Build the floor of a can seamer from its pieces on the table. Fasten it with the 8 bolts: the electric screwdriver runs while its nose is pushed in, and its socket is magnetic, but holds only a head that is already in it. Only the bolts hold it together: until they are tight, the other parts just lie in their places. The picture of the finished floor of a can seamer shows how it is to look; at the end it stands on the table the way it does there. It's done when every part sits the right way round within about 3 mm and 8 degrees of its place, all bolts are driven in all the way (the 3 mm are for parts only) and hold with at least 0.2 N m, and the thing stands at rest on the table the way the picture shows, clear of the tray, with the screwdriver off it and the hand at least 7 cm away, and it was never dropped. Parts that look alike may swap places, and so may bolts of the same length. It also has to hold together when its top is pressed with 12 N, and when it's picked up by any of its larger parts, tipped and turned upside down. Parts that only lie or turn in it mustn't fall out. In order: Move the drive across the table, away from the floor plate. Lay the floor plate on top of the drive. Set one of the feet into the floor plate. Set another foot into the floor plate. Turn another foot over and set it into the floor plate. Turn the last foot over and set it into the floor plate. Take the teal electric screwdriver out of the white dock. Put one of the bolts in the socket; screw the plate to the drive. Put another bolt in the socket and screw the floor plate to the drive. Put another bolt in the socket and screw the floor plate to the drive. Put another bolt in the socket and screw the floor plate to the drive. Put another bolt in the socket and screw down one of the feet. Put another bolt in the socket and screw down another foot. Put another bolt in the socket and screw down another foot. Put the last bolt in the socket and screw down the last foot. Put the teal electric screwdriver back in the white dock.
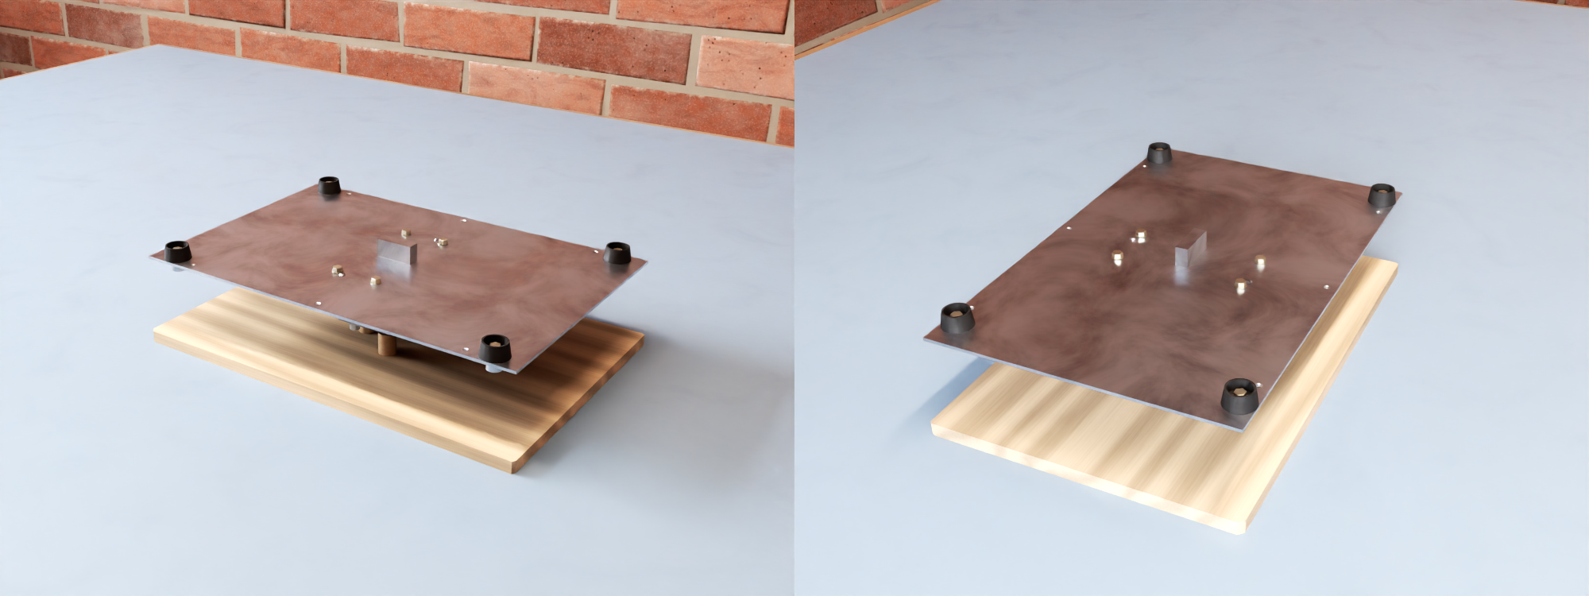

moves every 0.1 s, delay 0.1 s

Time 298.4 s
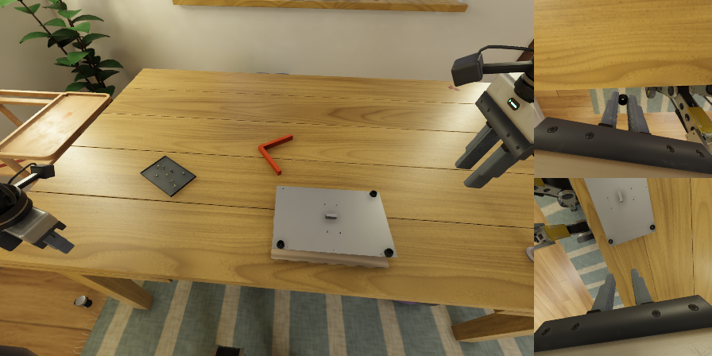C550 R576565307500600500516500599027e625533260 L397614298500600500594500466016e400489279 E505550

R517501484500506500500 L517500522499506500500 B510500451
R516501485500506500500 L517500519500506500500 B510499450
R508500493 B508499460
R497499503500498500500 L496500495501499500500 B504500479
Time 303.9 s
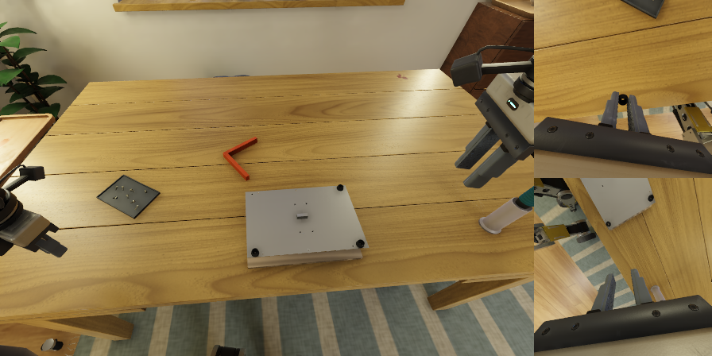C550 R576565307500600500517500599027e625533260 L395612294499600500596501472016e397487275 E505550

L504502495e495502494
L506502495e493503493
L507502497e490504491
L507503497e486507487
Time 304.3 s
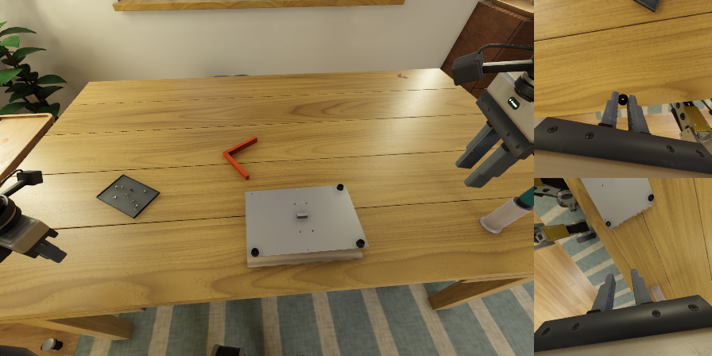C550 R576565307500600500517500599027e625533260 L397612292499600500596501473016e394488272 E505550

L509504497e479513480
L510503499500501500500e474519472
L510504500500502500500e472526469
L512504500500503500500e473532469
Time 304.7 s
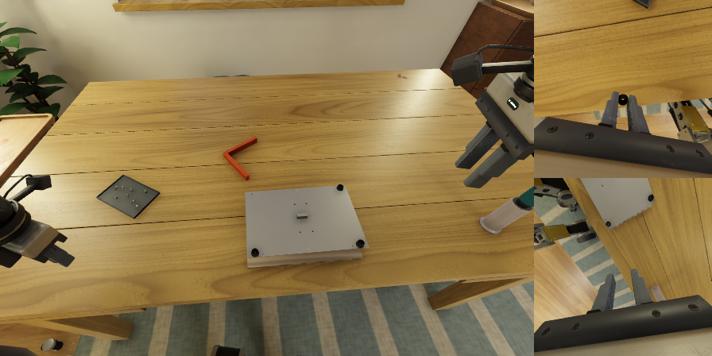C550 R576565307500600500517500599027e625533260 L401614291499600500596501472016e383496261 E505550

L513504501500504500500e475537471
L514505503500504500500e479541474
L516505504500504500500e485543479
L517504505500505500500e490541485
